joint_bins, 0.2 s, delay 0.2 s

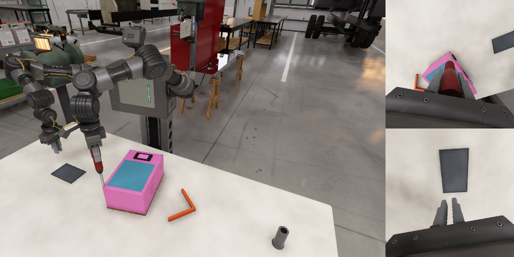R joints 112 44 -124 122 -66 4 -106, 444 -311 122, 0 0 -100, 100 0 0, 12. L joints 127 -3 -132 71 -59 48 -61, 602 68 300, 1 -1 -100, -71 -70 0, 35. Torso joints 682. Base. Camera 1142 566 838, -83 -19 -53, -25 97 4

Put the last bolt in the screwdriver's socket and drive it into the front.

128 128 128 128 128 128 128 28 128 128 128 129 128 127 129 51 128 128 128 128
